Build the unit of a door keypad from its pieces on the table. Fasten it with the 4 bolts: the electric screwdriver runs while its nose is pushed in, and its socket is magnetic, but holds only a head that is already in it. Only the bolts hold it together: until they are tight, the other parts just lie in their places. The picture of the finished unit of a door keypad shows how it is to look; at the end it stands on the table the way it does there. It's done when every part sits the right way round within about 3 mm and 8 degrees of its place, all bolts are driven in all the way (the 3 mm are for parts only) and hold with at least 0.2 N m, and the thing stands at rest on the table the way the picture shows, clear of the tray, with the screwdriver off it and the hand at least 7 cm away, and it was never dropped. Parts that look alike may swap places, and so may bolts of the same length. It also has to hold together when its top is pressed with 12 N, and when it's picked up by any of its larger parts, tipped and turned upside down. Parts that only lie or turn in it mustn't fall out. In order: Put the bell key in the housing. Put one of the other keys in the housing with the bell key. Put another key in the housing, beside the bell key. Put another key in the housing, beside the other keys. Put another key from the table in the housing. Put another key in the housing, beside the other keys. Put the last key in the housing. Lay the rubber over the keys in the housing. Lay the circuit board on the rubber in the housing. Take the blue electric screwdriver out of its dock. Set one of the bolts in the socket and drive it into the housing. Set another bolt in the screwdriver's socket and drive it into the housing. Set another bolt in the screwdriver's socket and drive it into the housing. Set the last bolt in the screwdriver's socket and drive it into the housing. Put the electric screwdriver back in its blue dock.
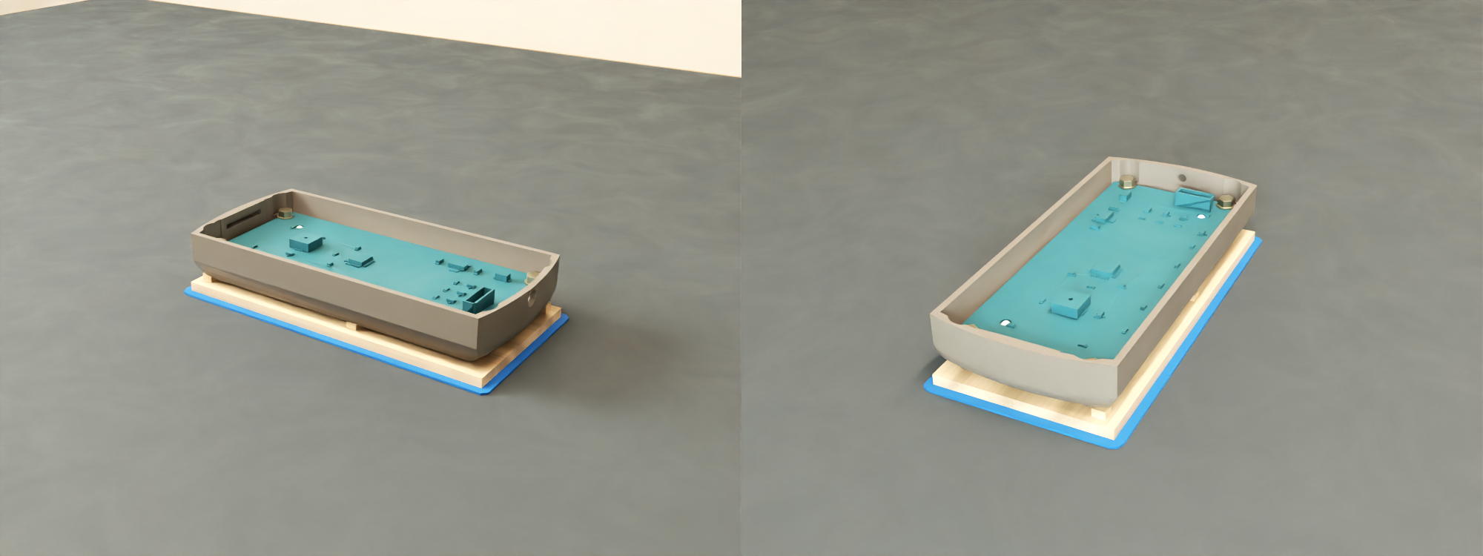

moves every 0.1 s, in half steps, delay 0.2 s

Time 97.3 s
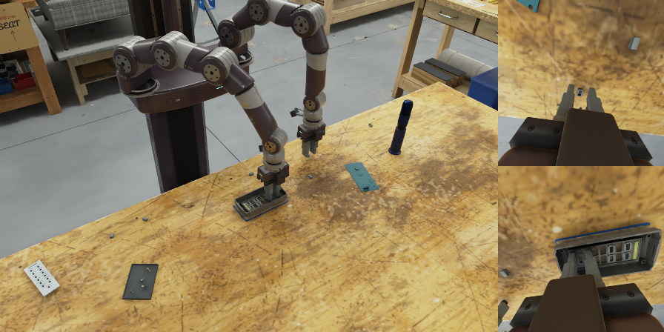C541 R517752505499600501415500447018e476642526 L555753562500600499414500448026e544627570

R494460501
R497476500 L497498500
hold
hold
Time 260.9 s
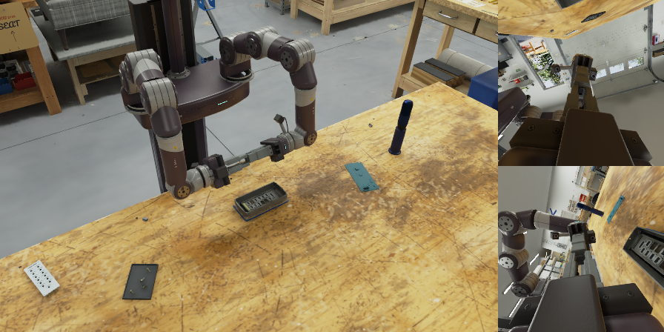C541 R495714508585500552526587457016e437648495 L496714508415500447546450426013e535647552

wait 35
R499498502500500500515
R499498502500500500514
hold
hold
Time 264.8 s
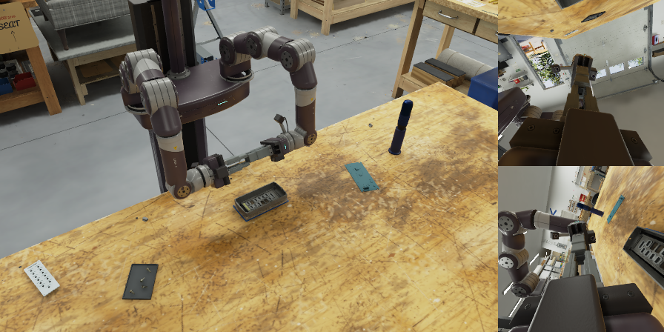C541 R496714508585500552526587457016e437648495 L496714508415500447546450426013e535647552

R497498500
R484498491 L510500507500500497500
R466498478 L521500512499500492500
R461502472497506510503 L517502510498502479500
R467504471495514521500 L506506502498502469500
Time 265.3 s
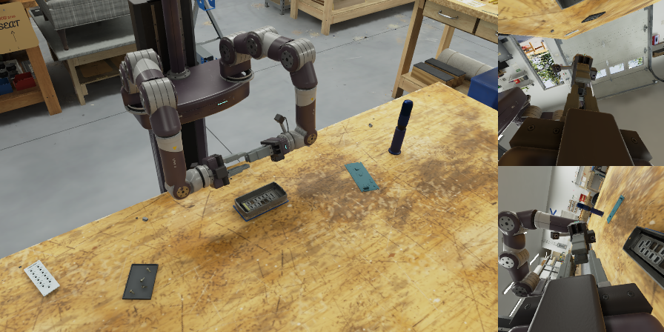C541 R494714507585500552526587457030e436648494 L497714509415501447546450426013e536647553

R471506469493520527495 L496506495497500463500
R471506462493522527500 L493506490496498460500
R471506457494524525500 L495508487496496460500
R471508455494526525500 L500508483495494462500
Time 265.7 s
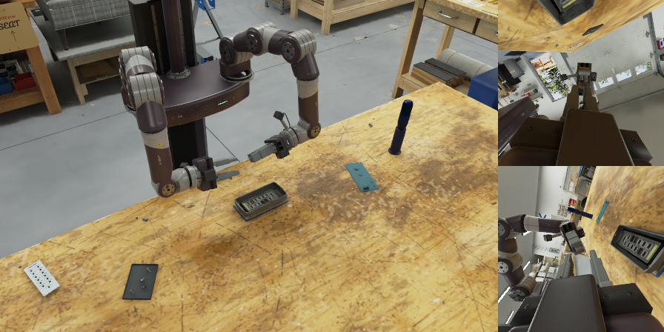C541 R487715500589513544511588453028e428642494 L499715509417516447534440427013e535640555

R469510453494526525500 L509508477494494464500
R466510451495526524500 L516508474494492464500
R464510447494528523500 L520508472492490463500
R462510446494530523500 L521508471492490463500
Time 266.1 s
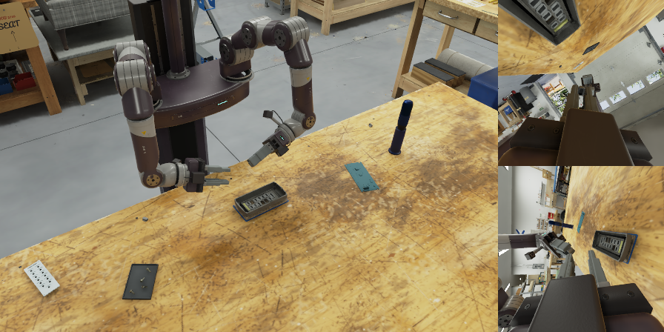C541 R481717492591529528488586450028e422634496 L498717506425534444521431430013e529631556

R458510445494530523500 L525508471492490463500
R455512446494530523500 L530506472492490463500
R452510446493530520500 L534506473494490464500
R447510447493530520500 L540506472494490461500
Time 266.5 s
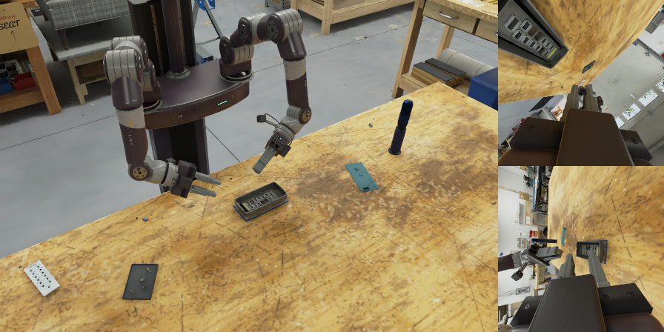C541 R472720478588546505461579453028e416628498 L504719498442551436503423436013e524625556

R442512446493530520500 L540508475495492462500
R438512446494530523500 L542508476495492462500
R436512449494530523500 L545508478495492462500
R433512452494530523500 L547508482498492462500
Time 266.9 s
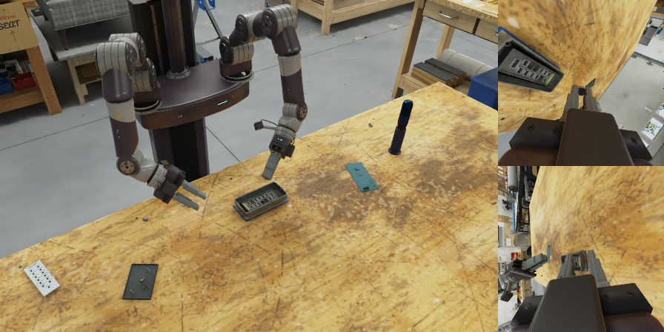C541 R461723467580558484441570460028e412624500 L512721492462562431485422439013e520622556

R427512455495530524500 L547508487501492461500
R423510460495530524500 L546510491504494461500
R415510464495530524500 L546514494508496461500
R413510470497528525500 L546514498511496464500
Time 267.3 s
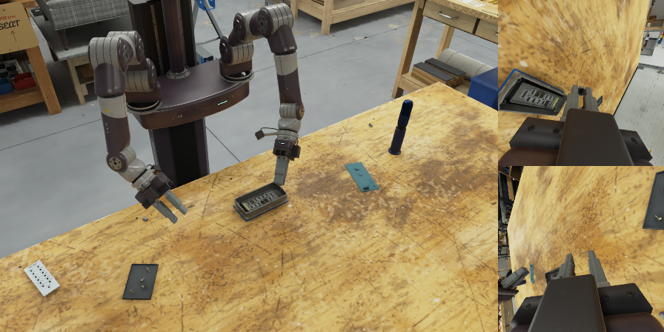C541 R446726456564569467423558473028e408622502 L521724488484568429467428439013e517622556

R413512477500526527500 L541512505516498464500
R410514482503526527500 L536510511522500466500
R407512492505526528500 L523512516525504471500
R404512500505526528500 L510512517529508477500
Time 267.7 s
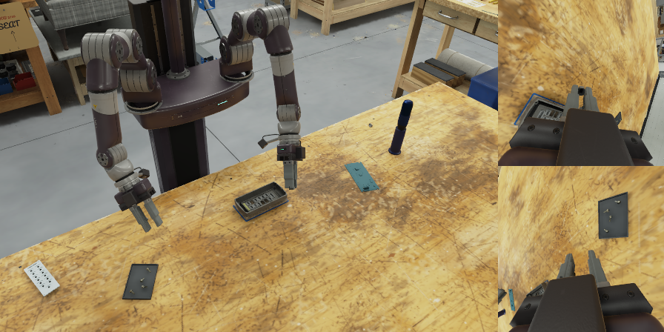C541 R428729449542578455410543489028e404620504 L531727487504575434451445433013e514622555

R405512508507526527500 L492516519532510483500
R407514517507524527500 L470518518533514489500
R407516530511522525500 L460518515533516492500e469512488
R410518544516520522500 L454518516535516493500
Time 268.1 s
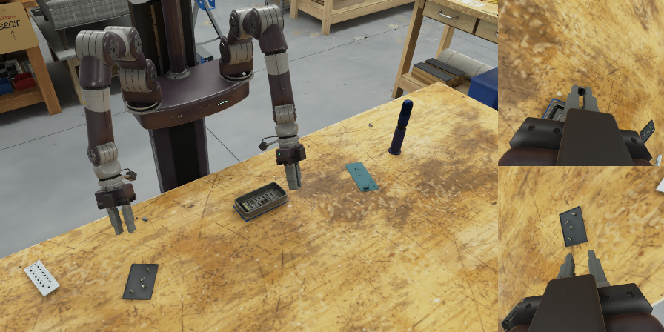C541 R407732449518586453403525509028e400619506 L533730490515586451439469427013e510622554

R421520559524518517500 L448520517534516497500
R439518572530516514500 L448520517532518501500
R457520577533514509500 L448522517531520505500
R470520577535512503500 L450518518530522509500
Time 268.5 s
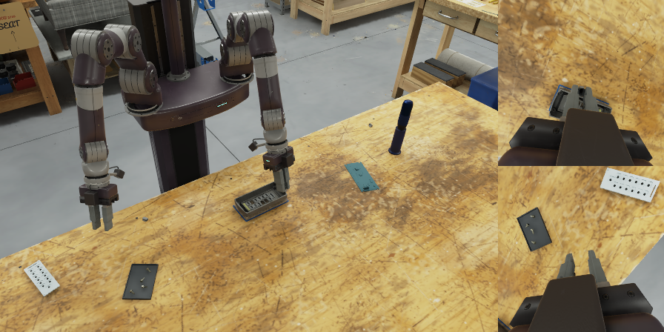C541 R388736458498593462403508525028e396620510 L523734493515595472430491430013e503625551

R482516563528510498500 L460516515523518512500
R488516551522508496500e479498470 L472514512516514512500
R493512544519506494500 L480510510512512511500
R497512542517504493500 L482510512510512510500
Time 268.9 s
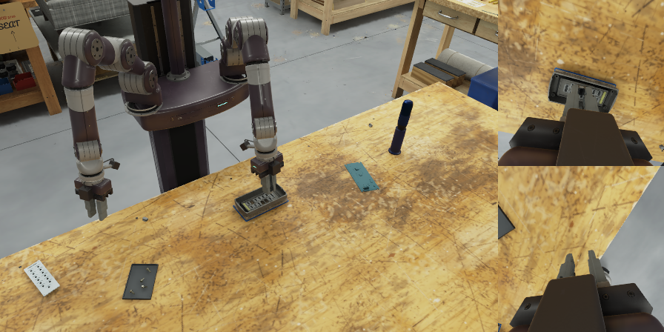C541 R381740473493599485406499534028e391617504 L513739497507599491420501440013e500629546

R499530539515504493500 L485522511508508506500
R498546530511504491500 L491526506
R499550519 L498520503502500501500
R500540507501500498500 L500506503
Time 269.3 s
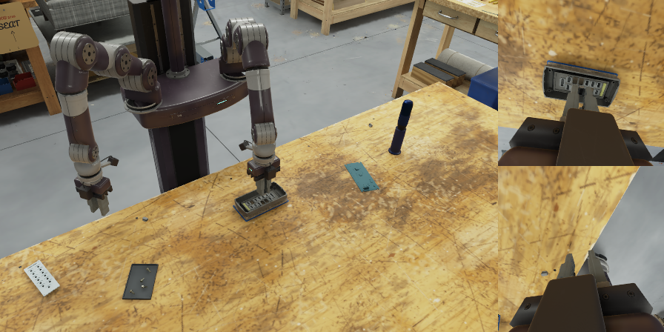C541 R380744481498600498407499538028e387620500 L509742498501600499416500446013e500631543

R502522504
R500506500
hold
R500498503
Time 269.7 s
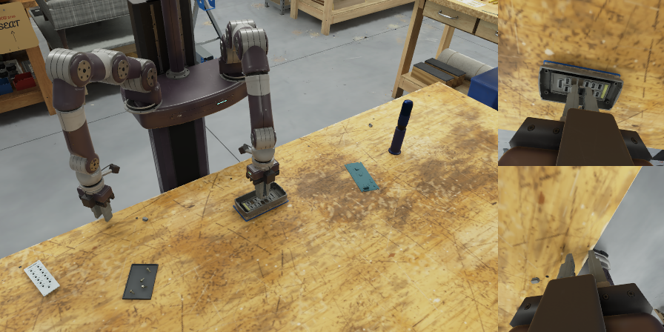C541 R380753483501600501408500539028e384628496 L508745499500600500415500447013e500634542

hold
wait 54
L500502503
L500518503
L500532503500502500500
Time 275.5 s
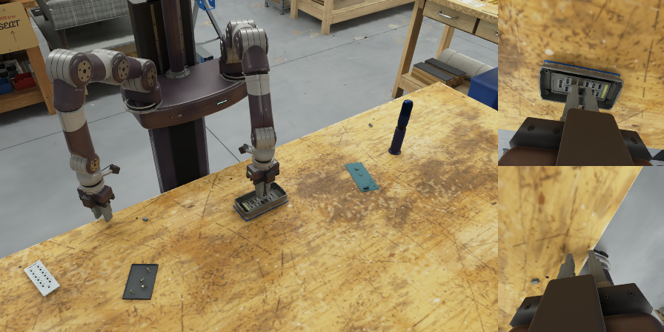C541 R380754483501600501408500539028e384628496 L508745499500600500416500446013e500634542

L500528503497502500500
L500518503
L500508503
L502506501500500500500
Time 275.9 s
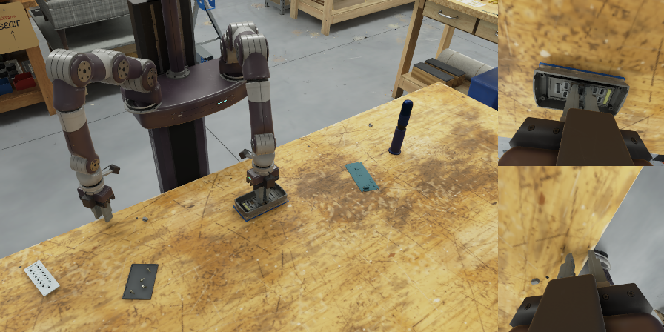C541 R380754483501600501408500539028e384628496 L508751499500600500415500447013e501637540

hold
hold
hold
hold
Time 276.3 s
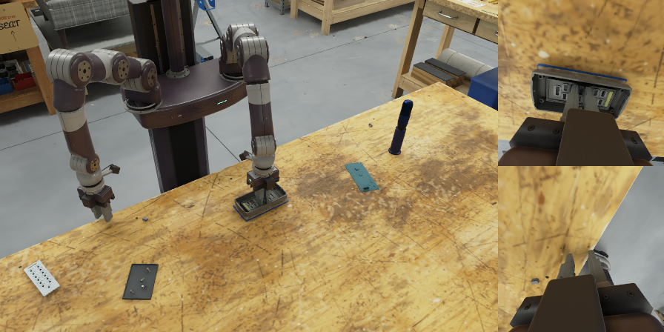C541 R380754483501600501408500539028e384628496 L508752499500600500415500447013e501639540

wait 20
L500500503
L499502504
hold
L500500503
L499500502
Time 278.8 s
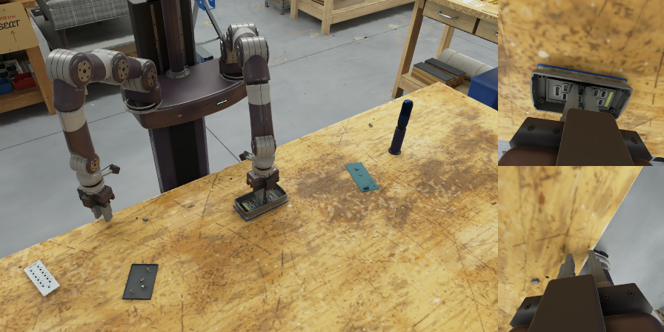C541 R380754483501600501408500539028e384628496 L508753499500600500415500447013e501639540

L500500500
L502502501
hold
L504500501
L503500502
hold
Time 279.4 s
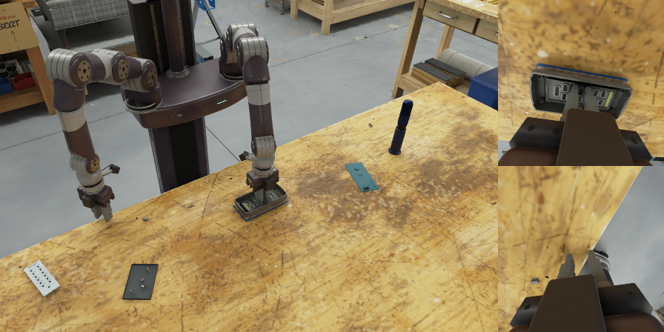C541 R380754483501600501408500539028e384628496 L508753499500600500415500447013e501639540

hold
hold
L500500503
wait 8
L500500503500500500514
L500500503500500500506
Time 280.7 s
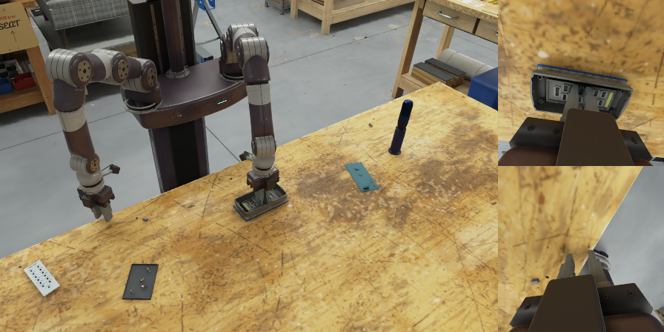C541 R380754483501600501408500539028e384628496 L508753499500600500415500447013e501639540

hold
hold
L499496502
L500476503
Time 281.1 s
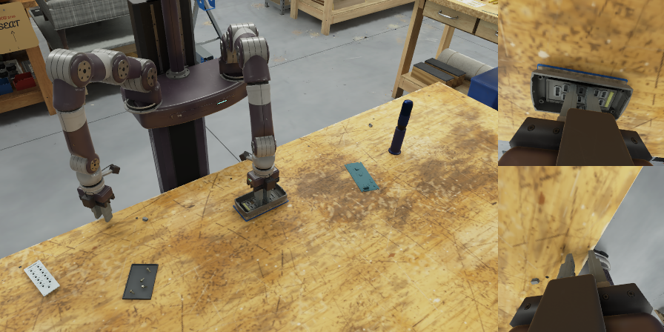C541 R380754483501600501408500539028e384628496 L508753499500600500415500447019e501639540

L502458501
L503454502
L502462504
L502478501
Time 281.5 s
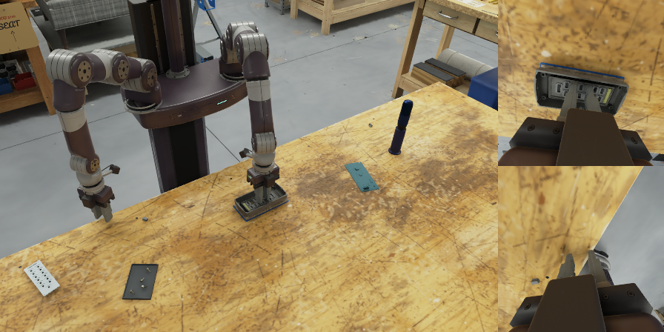C541 R380754483501600501408500539028e384628496 L508748499500600499415500447019e501636541

hold
L500498503
hold
hold
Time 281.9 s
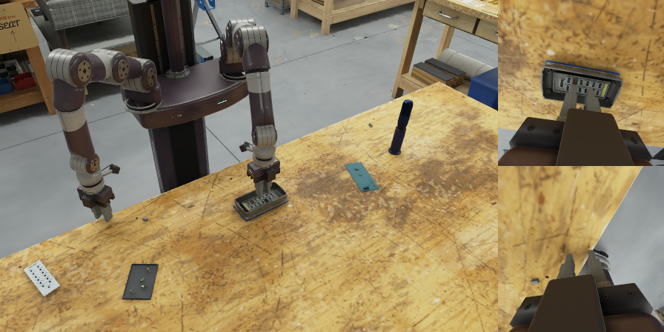C541 R380754483501600501408500539028e384628496 L509744499500600500415500447019e501632543

hold
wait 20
R510492503
R525484503
R548482502
